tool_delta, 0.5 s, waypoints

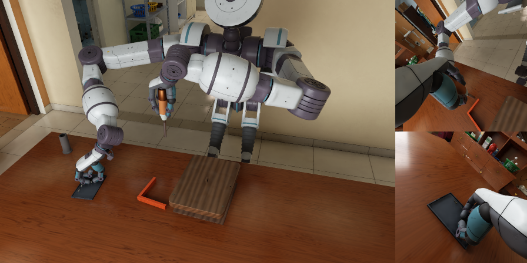R -482 968 1040, 0 100 0, -98 0 -18, 0, tips 24 43 134, 27 73 135, 9 54 92. L -136 601 1031, -1 100 -4, 69 -3 -72, 25, tips 21 -34 152, 34 -79 154, 9 -79 154. Base. Camera 971, -1 56 83, 100 2 0

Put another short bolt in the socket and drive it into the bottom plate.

R500500500t500500500i500499500m500500500 L543451469498501507485t501475491i498512496m500510496 B500500500
